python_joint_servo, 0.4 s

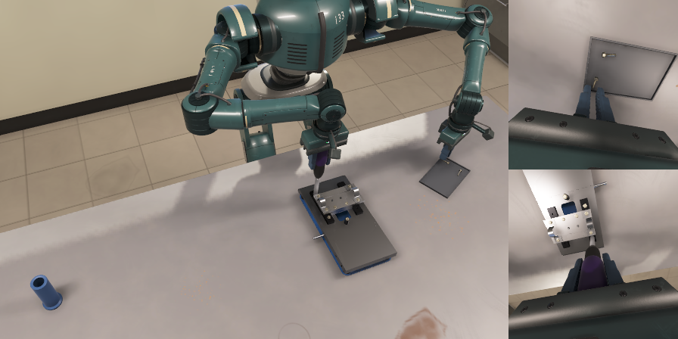R joints 90 35 -87 109 -85 94 -107, 403 -110 183, -6 0 -100, 2 -100 0, 34. L joints 69 71 -89 108 -103 74 62, 396 351 32, 0 -1 -100, 39 -92 1, 11. Torso joints 354. Base. Camera 1119 -559 1091, -62 23 -75, 35 94 0
right.servo_j([1.576, 0.615, -1.512, 1.904, -1.485, 1.644, -1.861])
right.gripper.move(0.034)
left.servo_j([1.199, 1.247, -1.553, 1.893, -1.797, 1.292, 1.079])
left.gripper.move(0.011)
torso.move(0.354)
base.move(0.000, 0.000, 0.000)

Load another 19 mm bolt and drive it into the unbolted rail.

right.servo_j([1.567, 0.615, -1.519, 1.903, -1.494, 1.636, -1.861])
right.gripper.move(0.000)
left.servo_j([1.187, 1.230, -1.556, 1.865, -1.803, 1.276, 1.036])
